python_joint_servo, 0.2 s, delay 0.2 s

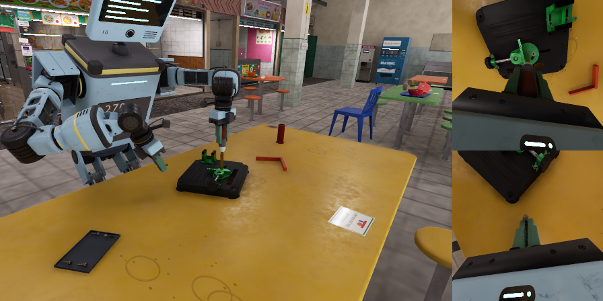R joints 84 40 -56 102 -99 82 -29, 524 -140 140, 7 45 -89, 99 -16 0, 4. L joints 118 27 -90 84 91 -91 58, 564 131 184, 0 0 -100, -1 100 0, 30. Torso joints 409. Base. Camera 1229 -688 529, -58 74 -35, 78 63 3
right.servo_j([1.470, 0.702, -0.971, 1.776, -1.725, 1.436, -0.498])
right.gripper.move(0.004)
left.servo_j([2.054, 0.463, -1.574, 1.464, 1.591, -1.583, 1.014])
left.gripper.move(0.030)
torso.move(0.409)
base.move(0.000, 0.000, 0.000)

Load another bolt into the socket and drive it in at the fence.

right.servo_j([1.471, 0.701, -0.971, 1.775, -1.725, 1.437, -0.498])
right.gripper.move(0.000)
left.servo_j([2.069, 0.462, -1.596, 1.464, 1.606, -1.570, 1.007])
left.gripper.move(0.001)
